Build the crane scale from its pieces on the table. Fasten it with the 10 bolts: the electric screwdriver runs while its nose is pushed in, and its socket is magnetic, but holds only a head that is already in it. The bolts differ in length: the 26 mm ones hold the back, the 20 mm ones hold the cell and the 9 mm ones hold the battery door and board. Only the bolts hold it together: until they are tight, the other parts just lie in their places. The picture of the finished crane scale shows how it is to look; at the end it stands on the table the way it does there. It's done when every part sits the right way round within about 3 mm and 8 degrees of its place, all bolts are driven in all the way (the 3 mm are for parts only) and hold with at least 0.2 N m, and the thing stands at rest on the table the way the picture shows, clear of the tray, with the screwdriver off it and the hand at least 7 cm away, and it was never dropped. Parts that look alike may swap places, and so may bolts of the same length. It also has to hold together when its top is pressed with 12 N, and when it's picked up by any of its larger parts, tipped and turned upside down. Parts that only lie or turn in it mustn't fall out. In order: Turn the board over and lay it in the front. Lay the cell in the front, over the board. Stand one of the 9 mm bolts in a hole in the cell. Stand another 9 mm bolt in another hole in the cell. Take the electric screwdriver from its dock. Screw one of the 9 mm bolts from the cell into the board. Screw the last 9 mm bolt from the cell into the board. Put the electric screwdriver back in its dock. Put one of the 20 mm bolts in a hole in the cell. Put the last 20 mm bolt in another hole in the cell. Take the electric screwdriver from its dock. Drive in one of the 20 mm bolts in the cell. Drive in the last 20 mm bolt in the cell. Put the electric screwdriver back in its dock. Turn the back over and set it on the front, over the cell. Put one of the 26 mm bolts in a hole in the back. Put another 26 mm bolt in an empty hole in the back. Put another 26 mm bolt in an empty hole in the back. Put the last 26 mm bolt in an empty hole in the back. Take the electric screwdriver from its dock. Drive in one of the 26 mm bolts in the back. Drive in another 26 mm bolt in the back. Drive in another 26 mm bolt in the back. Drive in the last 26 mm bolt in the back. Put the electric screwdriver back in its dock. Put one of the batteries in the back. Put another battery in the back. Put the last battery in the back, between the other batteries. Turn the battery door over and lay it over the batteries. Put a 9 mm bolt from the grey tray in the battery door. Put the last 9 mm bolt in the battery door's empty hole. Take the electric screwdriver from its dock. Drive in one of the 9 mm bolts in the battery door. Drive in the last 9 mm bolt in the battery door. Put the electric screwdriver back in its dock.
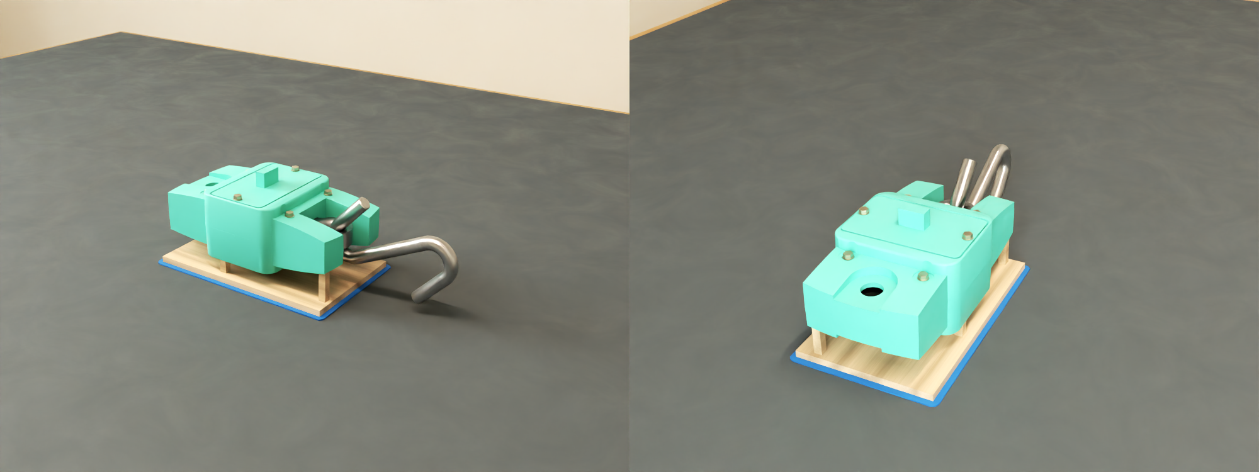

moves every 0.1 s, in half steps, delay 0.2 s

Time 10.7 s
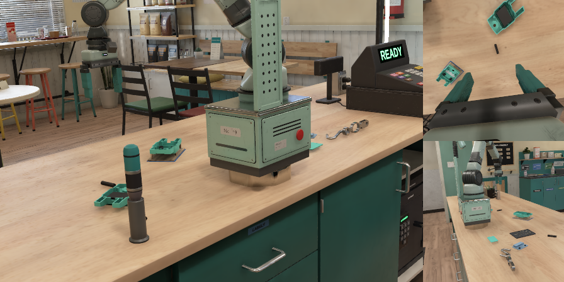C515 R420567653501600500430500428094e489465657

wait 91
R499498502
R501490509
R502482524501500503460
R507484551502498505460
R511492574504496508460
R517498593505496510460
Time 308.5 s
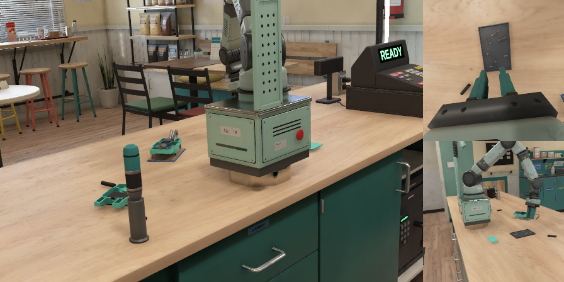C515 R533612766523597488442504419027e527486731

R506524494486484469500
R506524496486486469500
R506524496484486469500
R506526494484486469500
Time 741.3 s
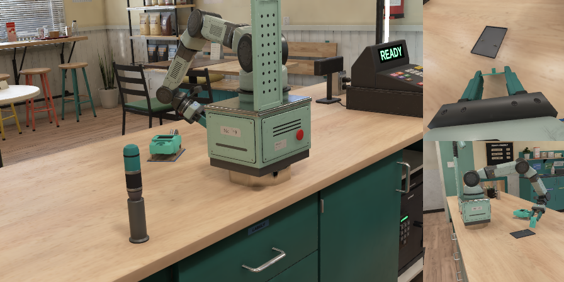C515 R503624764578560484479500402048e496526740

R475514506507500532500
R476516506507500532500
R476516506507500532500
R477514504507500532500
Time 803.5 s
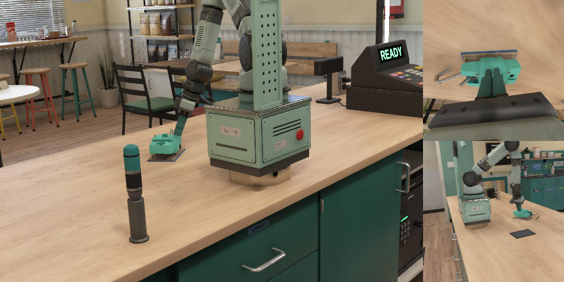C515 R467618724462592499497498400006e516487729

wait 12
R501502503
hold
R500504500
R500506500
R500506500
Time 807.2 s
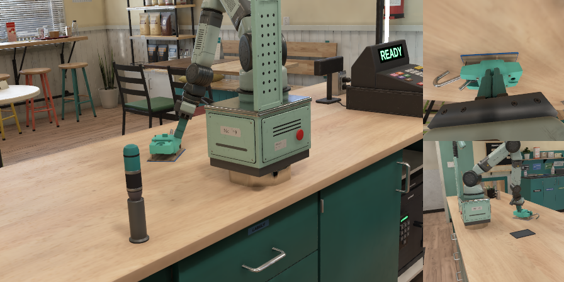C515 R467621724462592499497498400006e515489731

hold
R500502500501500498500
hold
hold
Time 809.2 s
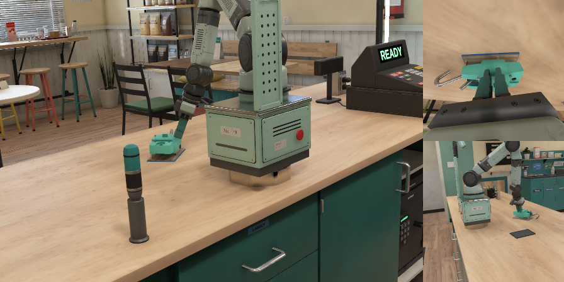C515 R467621725462592500497499400012e512488728

hold
hold
hold
hold
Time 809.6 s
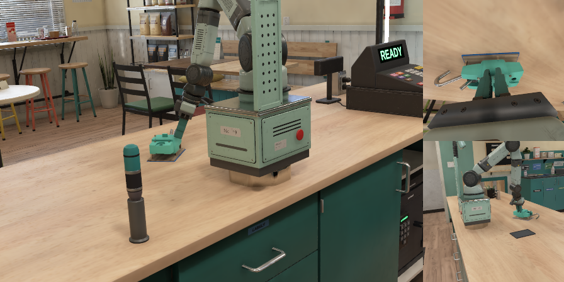C515 R467621725462592500497499400012e511488728

hold
hold
hold
hold
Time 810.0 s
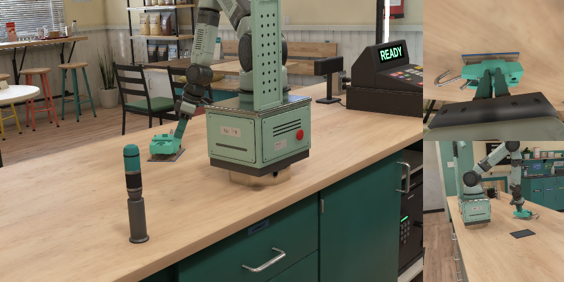C515 R467621725462592500497499400012e511488728

hold
hold
hold
hold
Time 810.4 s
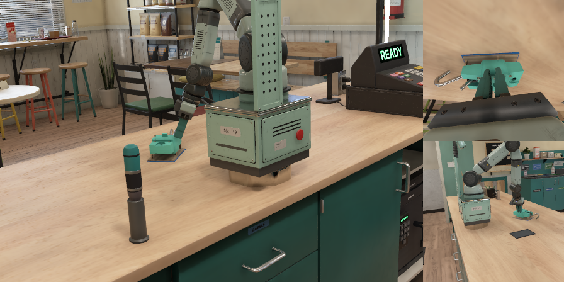C515 R467621724462592500497499400012e511488728

hold
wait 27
R499502497
R499494497
R499482497
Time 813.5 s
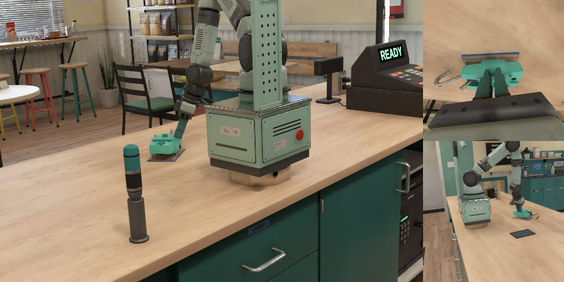C515 R467621724462592500497499400012e511488728

R494466494500498500500
R484450486501496498540
R467444469503490497540
R449442452506482496540
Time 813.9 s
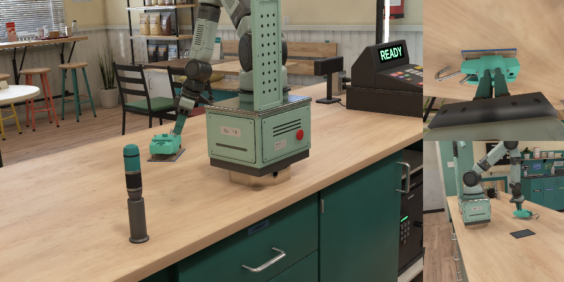C515 R466615723462593499498499400011e513484726

R442450438508480495538
R439456429509478493500
R443464424507478492500
R445468423506478494500
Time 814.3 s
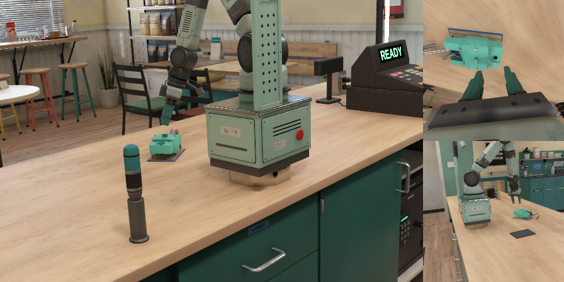C515 R456604712466594500511503401051e507474711

R446466419506478494500
R450464416506480494500
R453466413506480494500
R457470408506478494500
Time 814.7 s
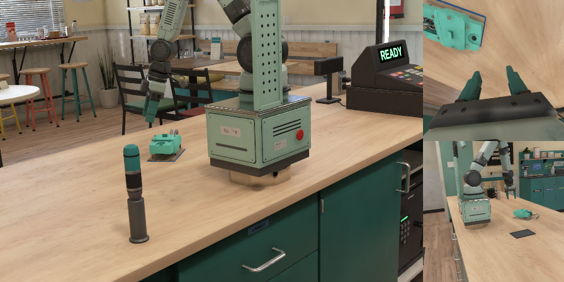C515 R444596695471596499527508404055e497467693

R460474405505478493500
R463474403505478493500
R466476400506478496500
R470476400504480495500
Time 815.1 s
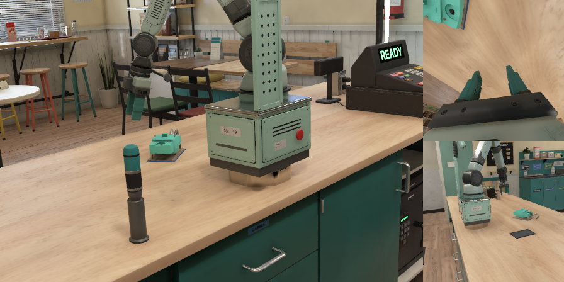C515 R435590675476597499542510410055e493464676

R476478397505480493500
R479478399505480493500
R483478396504478495500
R488478393502478494500e494504451
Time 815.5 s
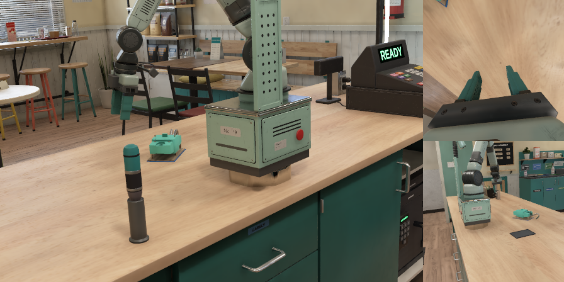C515 R429585653480598500556511418055e492464663

R494480398502480494500
R499480397504480495500
R503482399504480495500
R506482396502480494500
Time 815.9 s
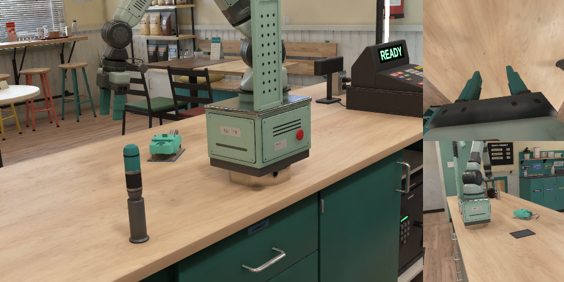C515 R427580631484599499569511428055e491464653

R510482395502480494500
R516482393502480494500
R519484396502480494500
R521484401502482494500
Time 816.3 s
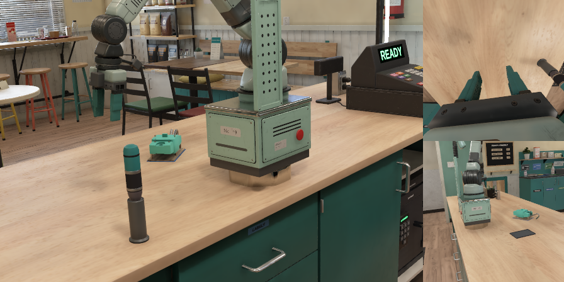C515 R429576608488599500579509439055e490466644

R527486403502482494500
R534488402500480494500
R537490403500480494500
R542492402500480494500
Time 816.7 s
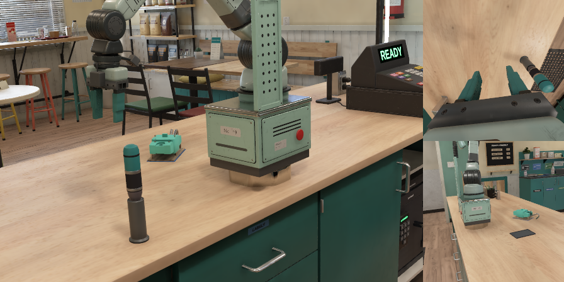C515 R435572586493600500587507452055e488470635

R545496406502480494500
R547500404499480496500
R551512408499482496500
R549526418499484496500
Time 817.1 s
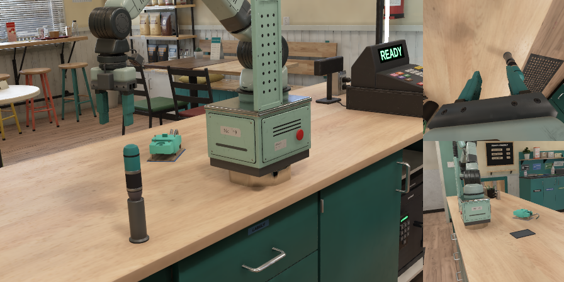C515 R443571568497600500593503464055e488474626

R533552444499488496500
R513574475
R501580492
R499570497
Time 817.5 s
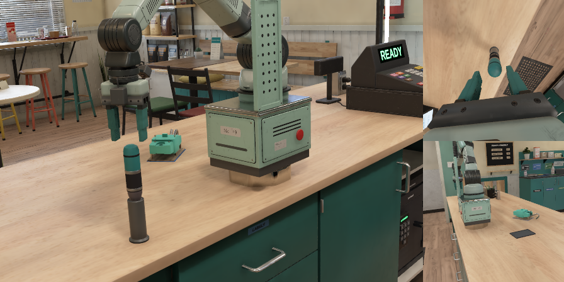C515 R452579551500600500597500475055e487481615

R500554500
R500542500
R500530500
R500518500
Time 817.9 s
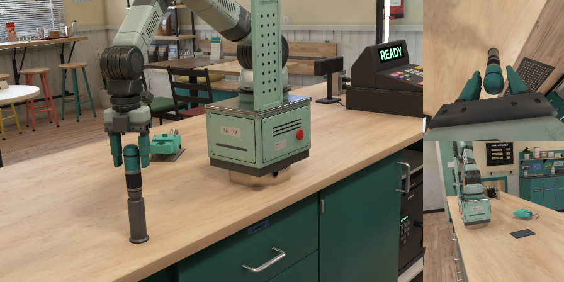C515 R452592550500600500597500475055e483488611

R500510500
hold
hold
hold
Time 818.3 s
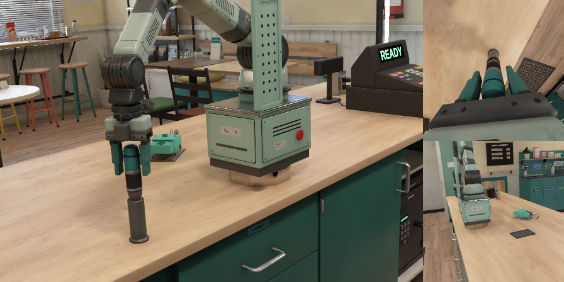C515 R453597550500600500597500475055e482490610

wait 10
R500500500500500500460
R500500500500500500460
R500500500500500500460
R500500500500500500460
R499500502500500500490
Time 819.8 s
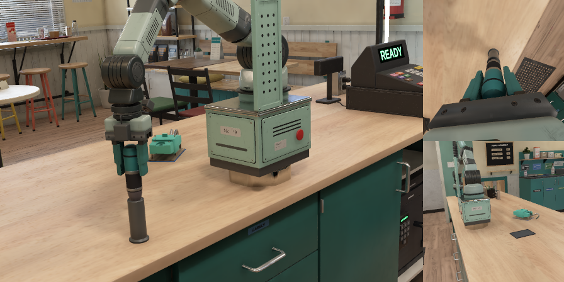C515 R452597550500600500597500475043e482490610

R499500502500500500490
R499500502502500501490
hold
R500498500
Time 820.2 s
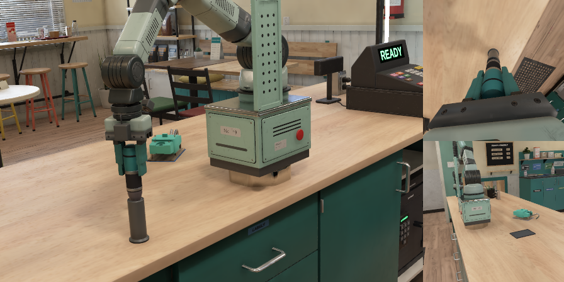C515 R453597550500600500597499475037e482490610

R499490502
R499476502
R500448500
R503422499
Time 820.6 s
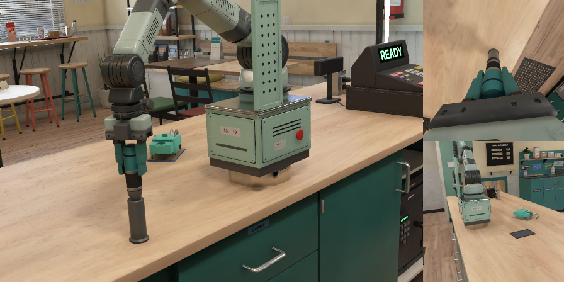C515 R453596551500600500597500475037e482490610

R503404499
R502396501
R496404522500504500500
R490422550500512500500
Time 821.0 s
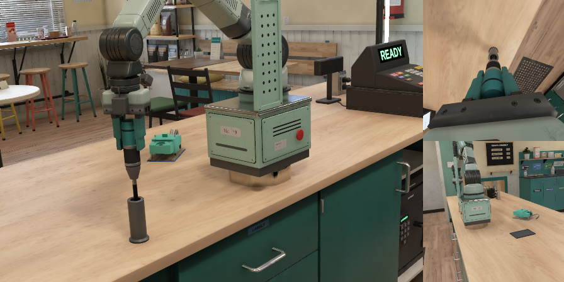C515 R453579551500600501597500475037e485483613

R487446578500520500500
R487462595500526500500
R486476603500528500500
R485484605500526500500
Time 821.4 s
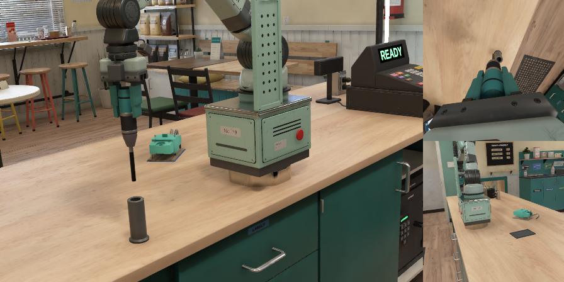C515 R451564563500600500594500465037e490473623

R486488610501526498500
R490488609501528498500
R491492612502528501500
R490498609502526501500
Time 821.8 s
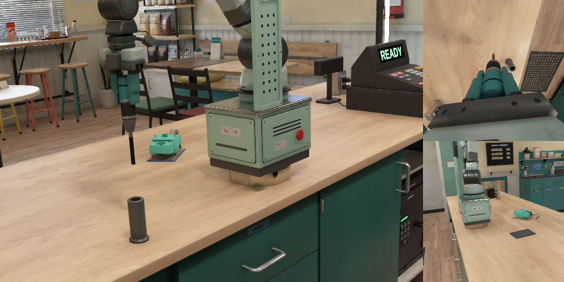C515 R448561586501600500584499447037e496464637

R489498611501528498500
R491494607500526500500
R492494610502526501500
R496498609502528501500
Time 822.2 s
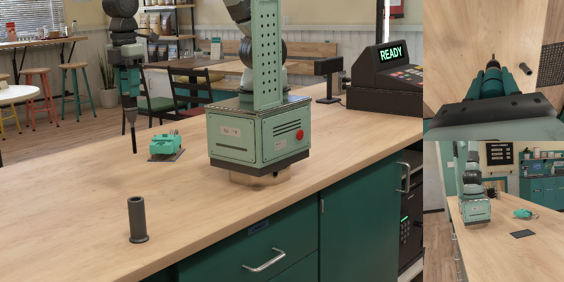C515 R446561607501600500573500432037e502459647

R498498606500528500500
R498498610500528500500
R497498607500526500500
R498500606503526499500
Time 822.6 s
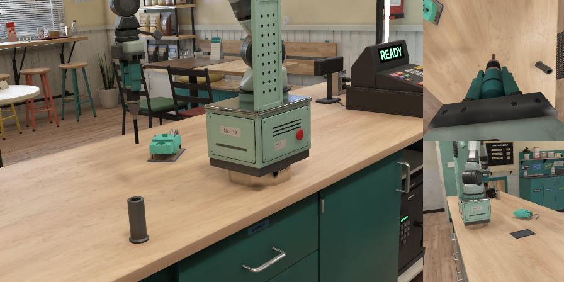C515 R444561633500600500556500417037e507456654

R498502610503528499500
R502504607500526500500
R502504607500526500500
R501504609500528500500
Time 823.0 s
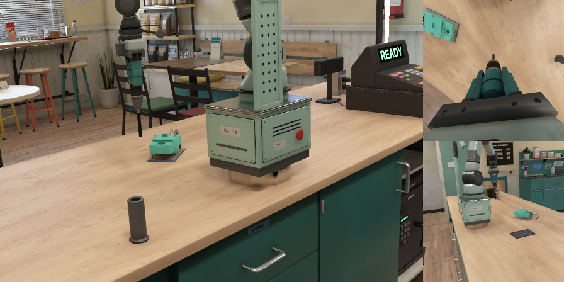C515 R444562657501600500538500407037e510455660

R501504609500528500500
R503506608502526501500
R505508608502526501500
R505508608500528500500
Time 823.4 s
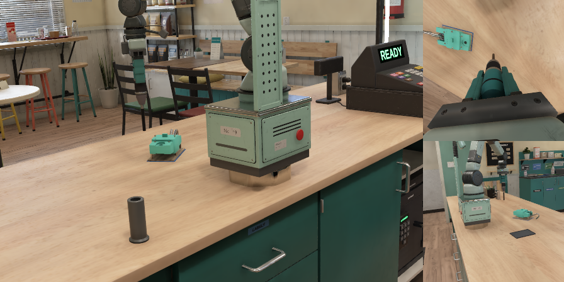C515 R444563680501600500518500402037e509456666

R505510610500528500500
R505512610502528501500
R506518606502528501500
R507520592500524500500
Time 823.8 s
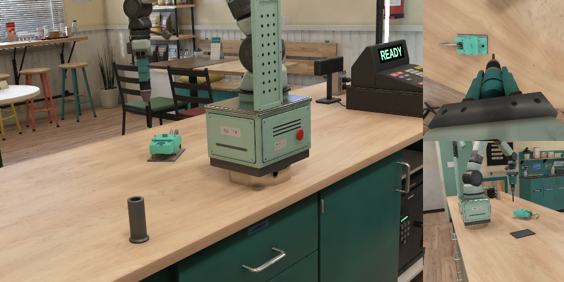C515 R445566704501600500498500400037e504458673

R506522577500520500500
R504526565502518501500
R503530544502512501500
R505532527500508500500
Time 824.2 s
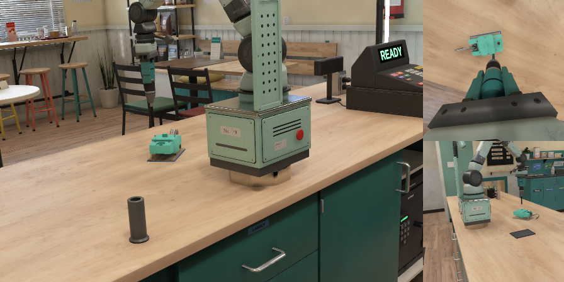C515 R446571723500600500481500402037e499463682

R502524511
R501516503
R501508498
hold
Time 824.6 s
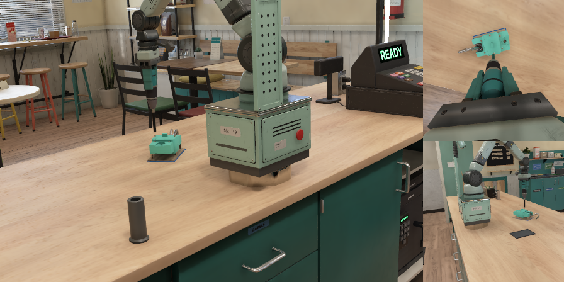C515 R447577728500600500475500403037e495466687

hold
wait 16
R500500500
hold
R501502498
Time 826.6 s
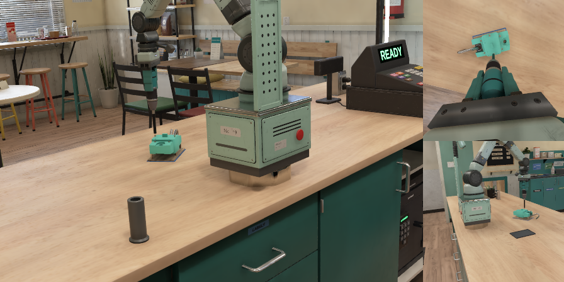C515 R447578728500600500476500403037e495467687

R498504499
R498504499
R498502499
hold
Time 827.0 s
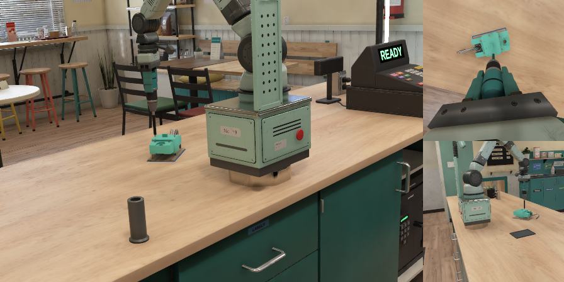C515 R447579728500600500476500403037e494467688

hold
R501498498
R503500499
hold
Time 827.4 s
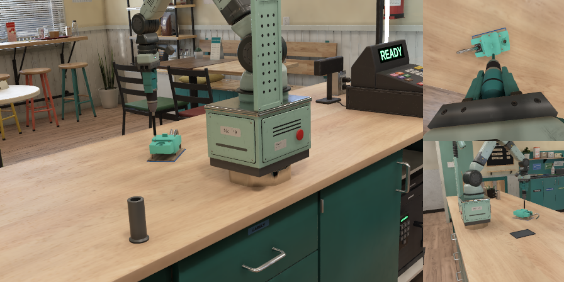C515 R447579728500600500476500403037e494467688

R501500503
R501500503
hold
R497500501
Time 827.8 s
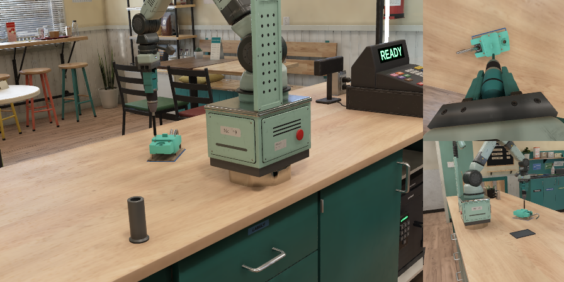C515 R447579728500600500476500403037e494467688

hold
R498502499
R499502496
R501502496
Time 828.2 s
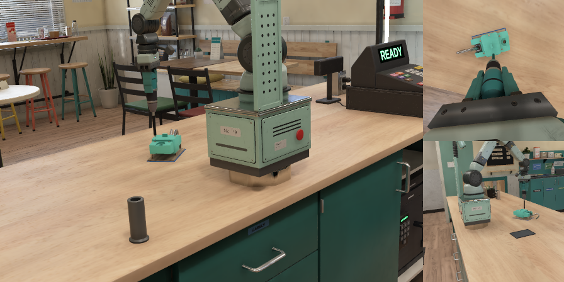C515 R447579728501600500476500403037e494468688

R503502497
R504502501
R501504503
R501504504
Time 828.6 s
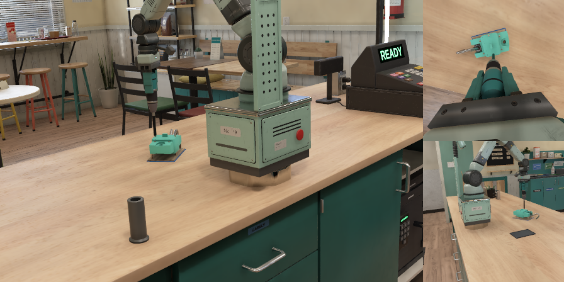C515 R447580727500600500476500403037e494467687

R499504504
R497504501
hold
R500502500
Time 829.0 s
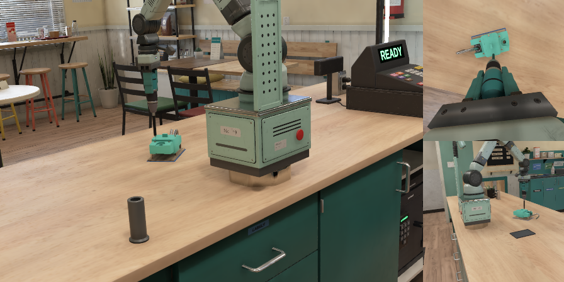C515 R447580728500600499476499403037e494467688

hold
hold
R499504502
R499506502
R499508502
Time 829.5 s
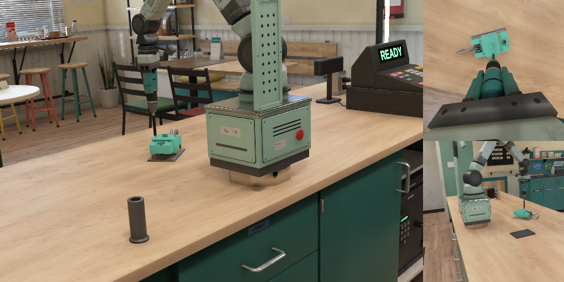C515 R447580728500600500476500403037e494467688

R499508502
hold
hold
R500506500
hold
